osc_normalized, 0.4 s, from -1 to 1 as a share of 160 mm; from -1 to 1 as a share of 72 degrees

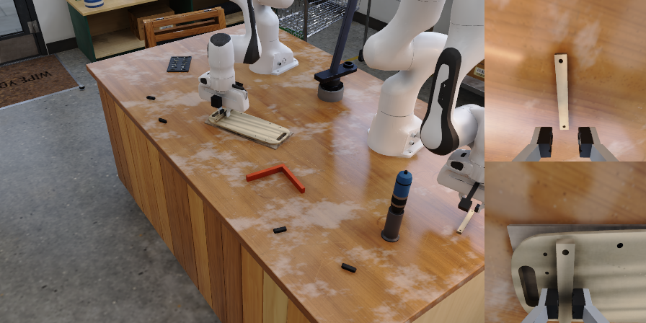R 436 -91 34, -1 0 -100, -38 93 0, 12. L 164 736 59, 0 0 -100, 27 -96 0, 23. Camera 1173 1180 917, -43 -67 -60, -84 55 -2

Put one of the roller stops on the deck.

[-0.002, 0.005, -0.017, 0.000, 0.000, 0.000, 1.00, 0.000, 0.000, 0.000, 0.000, 0.000, 0.000, 0.41]
